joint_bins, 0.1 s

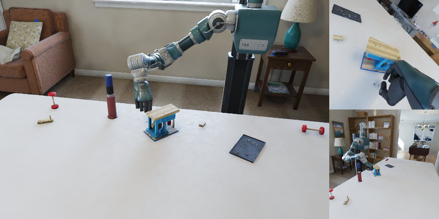R joints 2 52 18 92 70 -80 -29, 467 -449 57, -7 3 -100, 93 37 -6, 0, tips 17 37 107, 18 57 108, 7 43 74, -10 40 66, -21 39 59. Torso joints 638. Base. Camera 1442 -235 662, -85 -12 -51, -15 99 1

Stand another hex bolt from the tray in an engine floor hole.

130 128 125 123 132 128 118 1 128 128 128 128 128 128 128 128 128 128 128 128 128 128 128 128 128 128 128
